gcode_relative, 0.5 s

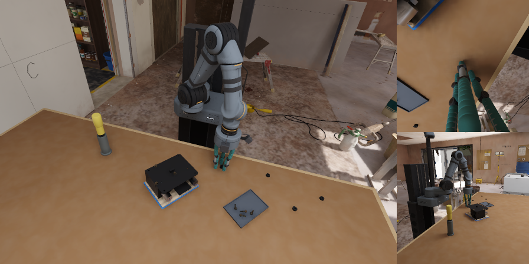R 354 207 14, 1 -2 -100, -50 -87 1, 30. Base. Camera 999 224 704, -76 -16 -63, -26 96 8

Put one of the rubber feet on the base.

G91 G1 X-1.6 Y2.2 Z2.8 A1.0 B0.4 C0.0 S30.1
